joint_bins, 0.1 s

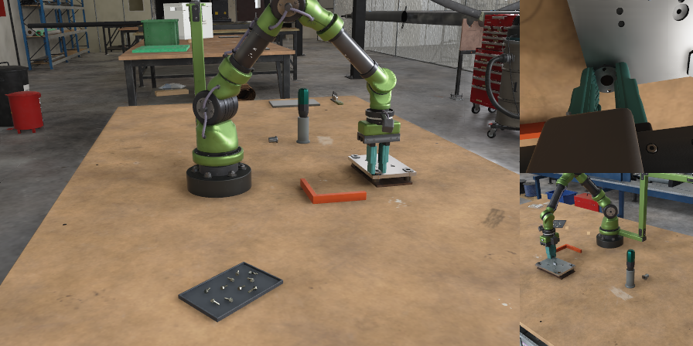R joints 40 35 37 108 -42 54 -94, 402 -74 807, 1 0 -100, 100 3 1, 19. Camera -70 -1216 1199, 14 94 -32, 99 -15 -2

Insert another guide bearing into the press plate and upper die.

127 129 128 128 128 127 129 0
